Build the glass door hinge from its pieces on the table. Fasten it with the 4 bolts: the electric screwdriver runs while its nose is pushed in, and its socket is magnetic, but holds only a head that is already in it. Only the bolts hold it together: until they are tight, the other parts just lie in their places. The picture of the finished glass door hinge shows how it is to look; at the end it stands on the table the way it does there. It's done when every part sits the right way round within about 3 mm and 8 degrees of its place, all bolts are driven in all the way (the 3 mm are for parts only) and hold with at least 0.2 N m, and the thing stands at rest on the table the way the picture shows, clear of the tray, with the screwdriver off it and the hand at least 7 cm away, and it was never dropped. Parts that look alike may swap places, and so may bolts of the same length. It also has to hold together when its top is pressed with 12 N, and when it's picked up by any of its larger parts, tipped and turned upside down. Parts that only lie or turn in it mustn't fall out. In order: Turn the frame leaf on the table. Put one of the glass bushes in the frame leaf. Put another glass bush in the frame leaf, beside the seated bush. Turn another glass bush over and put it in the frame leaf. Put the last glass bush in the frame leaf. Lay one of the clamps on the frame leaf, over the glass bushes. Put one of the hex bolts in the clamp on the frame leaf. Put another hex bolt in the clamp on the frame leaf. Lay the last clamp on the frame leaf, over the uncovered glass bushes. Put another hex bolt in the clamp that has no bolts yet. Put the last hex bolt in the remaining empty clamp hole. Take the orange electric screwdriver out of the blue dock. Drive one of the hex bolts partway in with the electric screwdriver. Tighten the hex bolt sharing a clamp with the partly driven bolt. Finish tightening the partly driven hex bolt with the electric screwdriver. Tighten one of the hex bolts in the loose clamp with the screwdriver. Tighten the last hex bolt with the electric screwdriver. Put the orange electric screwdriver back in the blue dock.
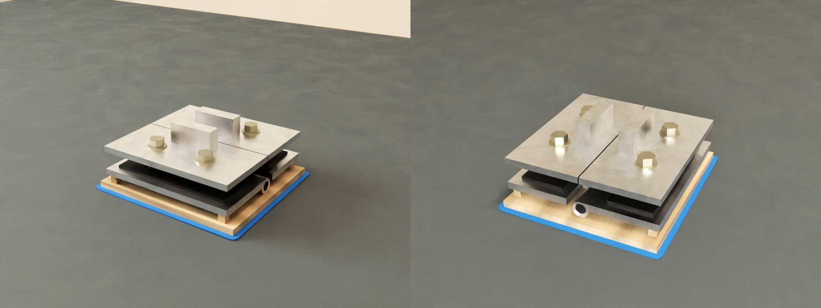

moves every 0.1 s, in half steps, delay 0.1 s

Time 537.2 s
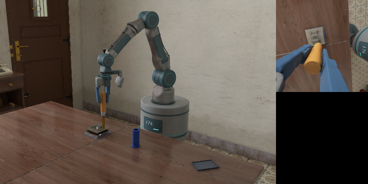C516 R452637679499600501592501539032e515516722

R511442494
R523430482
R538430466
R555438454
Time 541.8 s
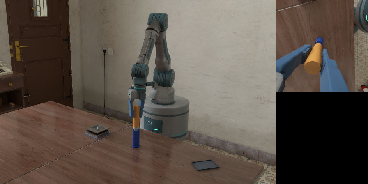C516 R502644637499600501592501540032e530518704

hold
hold
R500498500498500499514
hold
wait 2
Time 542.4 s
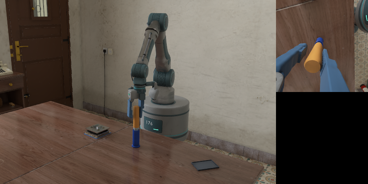C516 R502644636499600500592500540047e529518704

hold
R505492504
R507482505
R507468505
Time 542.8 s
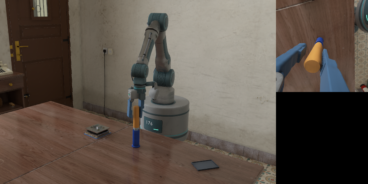C516 R502644637499600500592501540047e530518704

R503458503
R501462503
R501472503
R501478503
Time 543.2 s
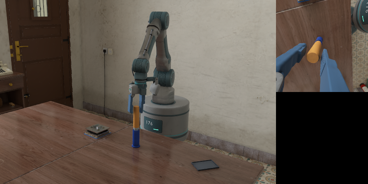C516 R503637637499600500592501540046e532516709

R501480503
R501480503
R499480502
R499480502
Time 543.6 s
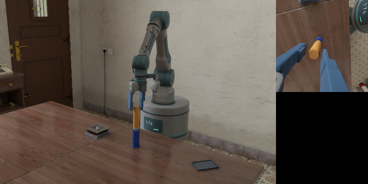C516 R503633637499600500592501540046e532515711

R501482503
R502482501
R502482501
R501482503
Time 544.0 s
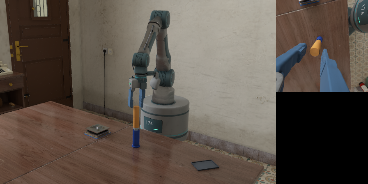C516 R503629637499600500592501540046e533514712

R501480503
R501480503
R501480503
R501484503
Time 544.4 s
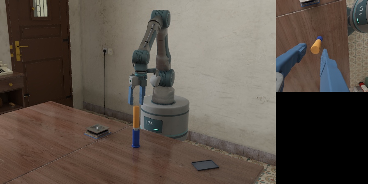C516 R504626637499600500592501540046e534514714

R501486503
hold
hold
hold
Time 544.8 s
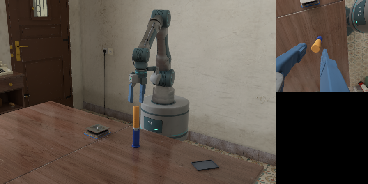C516 R504623637499600500592501540046e534513715

hold
hold
hold
hold
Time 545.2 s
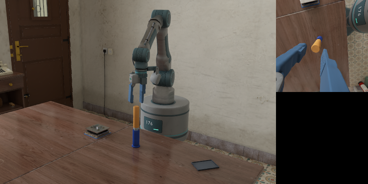C516 R504623637499600500592501540046e534513715

hold
hold
hold
hold
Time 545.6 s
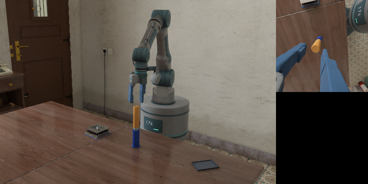C516 R504623637499600500592501540046e534513715

done
